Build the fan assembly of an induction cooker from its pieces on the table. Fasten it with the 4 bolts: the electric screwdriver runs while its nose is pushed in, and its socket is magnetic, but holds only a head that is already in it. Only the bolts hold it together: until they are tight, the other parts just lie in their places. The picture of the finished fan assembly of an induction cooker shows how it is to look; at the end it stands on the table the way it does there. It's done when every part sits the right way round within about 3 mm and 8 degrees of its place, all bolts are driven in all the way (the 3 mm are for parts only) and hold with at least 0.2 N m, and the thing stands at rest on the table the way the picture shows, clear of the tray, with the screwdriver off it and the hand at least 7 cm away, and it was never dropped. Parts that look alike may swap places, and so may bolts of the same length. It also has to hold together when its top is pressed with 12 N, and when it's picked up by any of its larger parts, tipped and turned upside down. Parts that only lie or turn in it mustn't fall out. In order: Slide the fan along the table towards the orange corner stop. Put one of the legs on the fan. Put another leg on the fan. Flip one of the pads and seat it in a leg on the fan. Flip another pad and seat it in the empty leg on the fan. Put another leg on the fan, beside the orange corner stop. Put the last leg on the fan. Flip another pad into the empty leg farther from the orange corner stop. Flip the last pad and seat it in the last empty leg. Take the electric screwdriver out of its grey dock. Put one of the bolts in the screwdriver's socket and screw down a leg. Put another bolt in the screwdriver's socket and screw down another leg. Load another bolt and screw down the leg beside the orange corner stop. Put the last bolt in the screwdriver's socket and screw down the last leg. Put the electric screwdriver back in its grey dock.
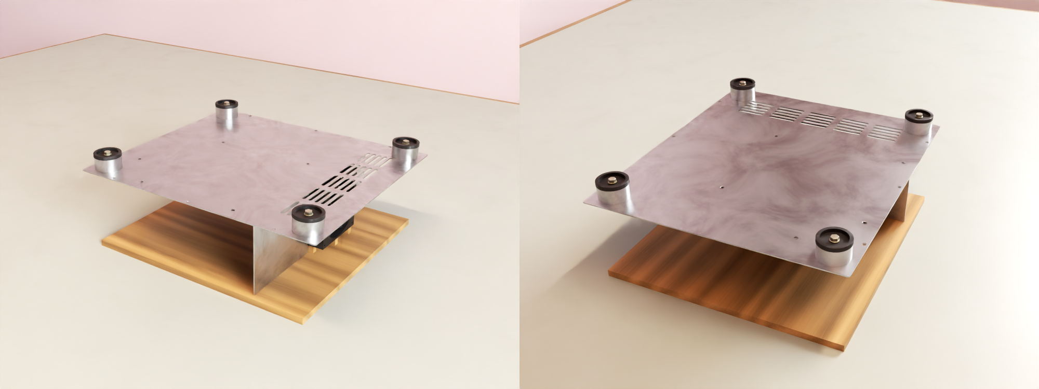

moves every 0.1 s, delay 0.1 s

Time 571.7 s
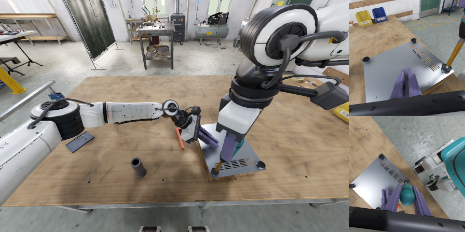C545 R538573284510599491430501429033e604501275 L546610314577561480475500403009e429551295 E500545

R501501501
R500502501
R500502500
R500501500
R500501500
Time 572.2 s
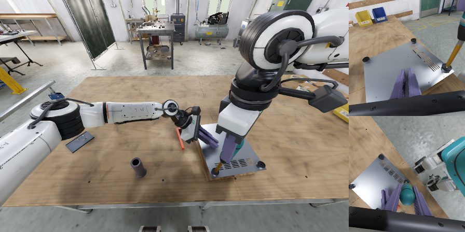C545 R538574284510599491430501429033e605501275 L546610314577561480475500403009e429551295 E500545

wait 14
R500502501
R500503500
R500504500
R500504500
hold
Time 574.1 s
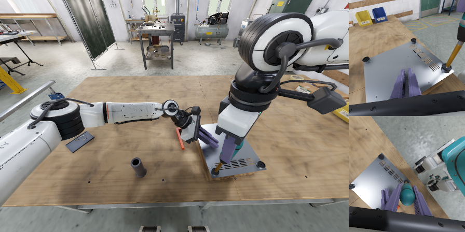C545 R538575284510599491430501429033e605502276 L546610314577561481475500403009e429551295 E500545

hold
hold
hold
R500503501
hold
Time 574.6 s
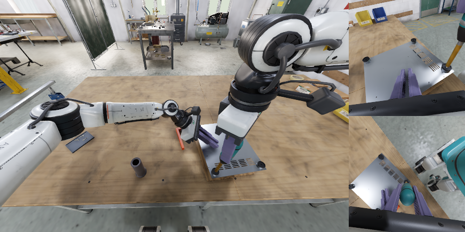C545 R538575284510599491430501429033e605502276 L546610314577561481475500403009e429551295 E500545

hold
R501503500
hold
hold
R500503501
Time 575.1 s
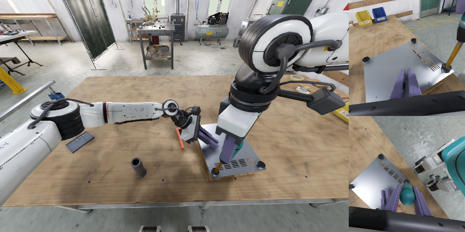C545 R538575284510599491430501429033e605502276 L546610314577561481475500403009e429551295 E500545

hold
hold
hold
R501503500
hold
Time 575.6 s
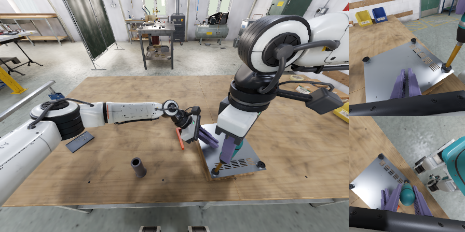C545 R538575285510599491430501429033e605502276 L546610314577561481475500403009e429551295 E500545

R500503500
hold
hold
R500503501
hold
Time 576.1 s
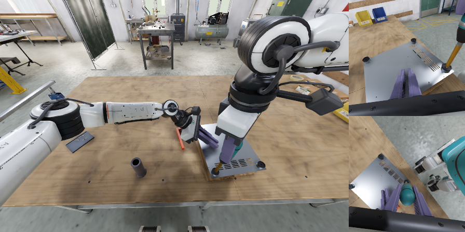C545 R538575284510599491430501429033e605502276 L546610314577561481475500403009e429551295 E500545

R501504500
hold
hold
R500503500
hold
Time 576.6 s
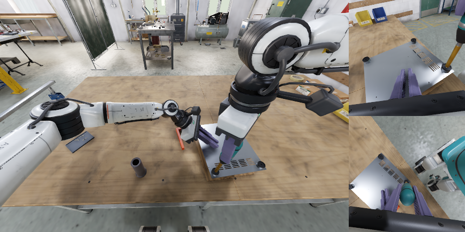C545 R538576284510599491430501429033e605502276 L546610314577561481475500403009e429551295 E500545

hold
R500504500
hold
hold
hold
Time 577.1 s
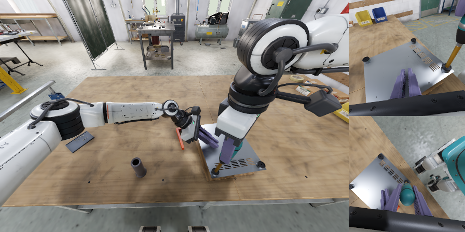C545 R538576284510599491430501429033e605502276 L546610314577561481475500403009e429551295 E500545

hold
hold
hold
hold
R501503501
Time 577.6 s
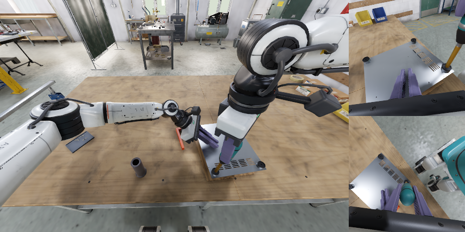C545 R538576284510599491430501429033e605502276 L546610314577561480475500403009e429551295 E500545

hold
hold
hold
R500503500
hold
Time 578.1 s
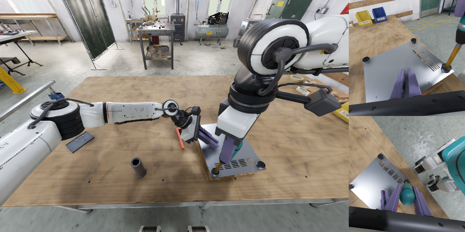C545 R538576285510599491430501429033e605502276 L546610314577561481475500403009e429551295 E500545

hold
hold
hold
R500503500
hold
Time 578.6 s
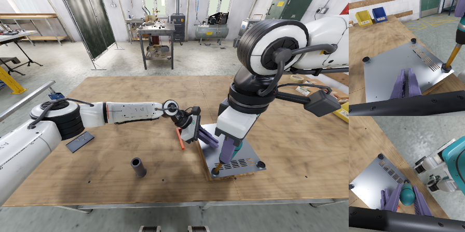C545 R538576284510599491430501429033e605502276 L546610314577561480475500403009e429551295 E500545

R500504500
hold
R501503500
hold
R500503500
